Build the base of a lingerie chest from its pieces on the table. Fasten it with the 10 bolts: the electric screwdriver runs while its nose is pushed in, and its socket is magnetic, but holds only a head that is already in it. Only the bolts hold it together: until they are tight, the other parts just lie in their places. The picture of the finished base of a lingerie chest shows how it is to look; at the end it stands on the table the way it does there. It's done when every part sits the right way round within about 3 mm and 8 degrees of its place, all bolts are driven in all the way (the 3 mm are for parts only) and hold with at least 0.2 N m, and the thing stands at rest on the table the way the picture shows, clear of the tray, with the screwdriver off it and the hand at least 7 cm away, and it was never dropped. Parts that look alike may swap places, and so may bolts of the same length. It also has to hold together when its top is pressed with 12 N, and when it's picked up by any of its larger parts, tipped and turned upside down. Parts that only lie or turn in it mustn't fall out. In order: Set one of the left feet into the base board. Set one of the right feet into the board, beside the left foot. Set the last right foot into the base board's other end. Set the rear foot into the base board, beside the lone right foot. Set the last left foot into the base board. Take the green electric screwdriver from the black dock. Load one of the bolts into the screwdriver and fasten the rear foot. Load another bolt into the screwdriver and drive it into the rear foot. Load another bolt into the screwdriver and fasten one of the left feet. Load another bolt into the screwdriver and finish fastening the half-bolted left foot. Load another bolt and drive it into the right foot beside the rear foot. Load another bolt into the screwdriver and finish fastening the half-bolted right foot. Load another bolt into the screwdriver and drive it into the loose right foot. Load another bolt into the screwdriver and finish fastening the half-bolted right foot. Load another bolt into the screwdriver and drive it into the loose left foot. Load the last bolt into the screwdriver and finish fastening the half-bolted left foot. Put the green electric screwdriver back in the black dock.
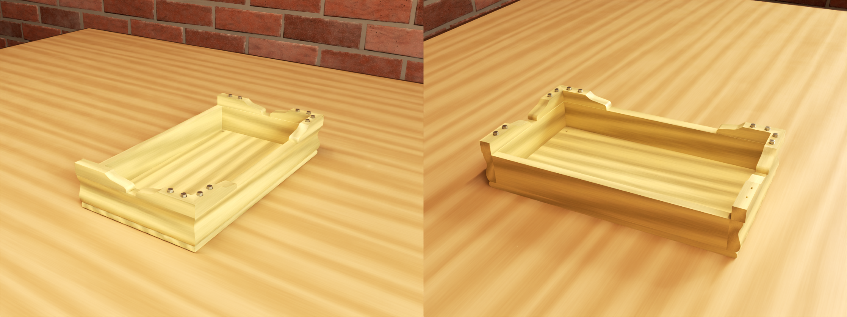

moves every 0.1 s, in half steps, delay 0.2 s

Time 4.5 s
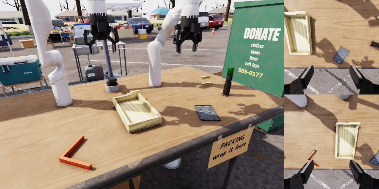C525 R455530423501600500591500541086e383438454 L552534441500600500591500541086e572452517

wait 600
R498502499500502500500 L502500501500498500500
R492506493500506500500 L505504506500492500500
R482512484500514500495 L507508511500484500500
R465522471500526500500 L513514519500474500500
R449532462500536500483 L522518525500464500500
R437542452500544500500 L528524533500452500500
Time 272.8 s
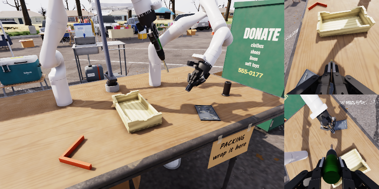C525 R517526437536592516486523404033e417448458 L556581443439575472466508594002e602477527

R539526524 L472470531498492535500
R536528521 L481480522499496525500
R527526514501500498500 L490490512500498515500
R518522509
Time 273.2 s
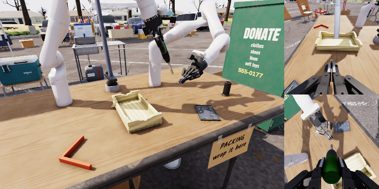C525 R524531442537591517487523403033e422451459 L549574451423553465458500591002e610489544

R509516505
R506512502
R503506503
hold
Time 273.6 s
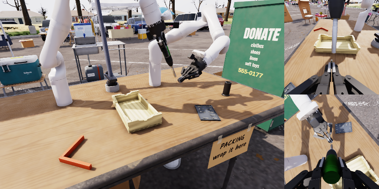C525 R528536443538591517488523403033e425453459 L548573452421550464457498590002e612492547

hold
hold
R501498498
hold
hold
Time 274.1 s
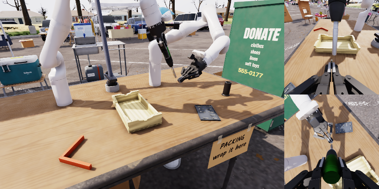C525 R528536444538591517488523403033e426453459 L548573452421550464457498590002e612492546

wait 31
R502498501
R511500499
R517504499
R513508500
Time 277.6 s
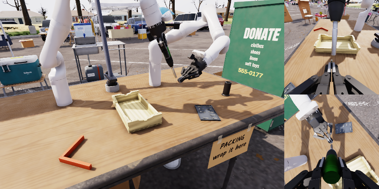C525 R528536444538591517488523403033e426453459 L548573452421550464457498590002e612492546

R508508502 L500498500
R504504501
hold
R500502500
